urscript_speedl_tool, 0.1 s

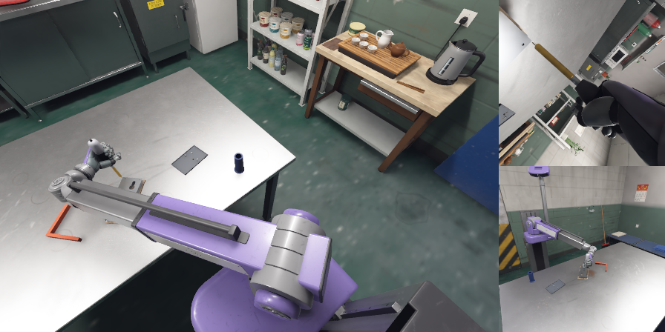R -503 721 577, 80 10 59, -60 17 78, 0, tips 36 65 102, 19 31 73, 6 28 74, -8 26 69, -20 27 70. Base. Head -38 55. Camera 894, 0 82 57, 100 0 0

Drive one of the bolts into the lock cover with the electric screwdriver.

speedl(in_tool([0.004, -0.007, 0.012, 0.00, 0.00, 0.00]), a=5)
rq_move(255)
set_thumb([0.000, 0.000, 0.000])
set_index([0.000, 0.000, 0.000])
set_middle([0.000, 0.000, 0.000])
set_ring([0.000, 0.000, 0.000])
set_little([0.000, 0.000, 0.000])
set_base([0.000, 0.000, 0.00])
set_head([0.00, 0.00])
